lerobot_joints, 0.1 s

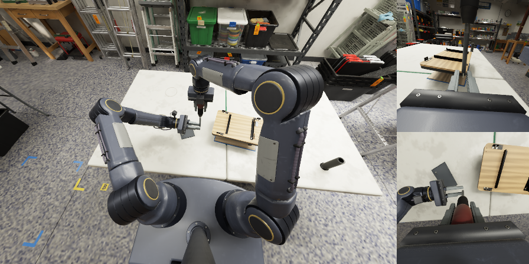R joints -39 46 -9 75 -11 70 37, 490 40 295, 0 0 -100, -1 -100 0, 35. L joints 30 71 19 86 47 63 33, 490 49 134, -1 -100 -9, -100 1 0, 17. Torso joints 561. Base. Camera 42 8 800, 52 5 -85, 10 -100 0
{"right_j1.pos": -39.2, "right_j2.pos": 46.4, "right_j3.pos": -9.5, "right_j4.pos": 74.7, "right_j5.pos": -11.0, "right_j6.pos": 70.4, "right_j7.pos": 37.0, "right_grip.pos": 31, "left_j1.pos": 30.0, "left_j2.pos": 70.8, "left_j3.pos": 18.8, "left_j4.pos": 85.9, "left_j5.pos": 47.3, "left_j6.pos": 63.1, "left_j7.pos": 33.3, "left_grip.pos": 15, "t1.pos": 560.8, "forward.pos": 0.0, "left.pos": 0.0, "turn_left.pos": 0.0}

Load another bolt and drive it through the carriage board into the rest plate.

{"right_j1.pos": -39.1, "right_j2.pos": 46.2, "right_j3.pos": -9.5, "right_j4.pos": 74.8, "right_j5.pos": -11.0, "right_j6.pos": 70.4, "right_j7.pos": 36.8, "right_grip.pos": 0, "left_j1.pos": 30.3, "left_j2.pos": 70.4, "left_j3.pos": 18.3, "left_j4.pos": 85.8, "left_j5.pos": 46.9, "left_j6.pos": 63.6, "left_j7.pos": 33.6, "left_grip.pos": 15, "t1.pos": 560.9, "forward.pos": 0.0, "left.pos": 0.1, "turn_left.pos": 0.0}
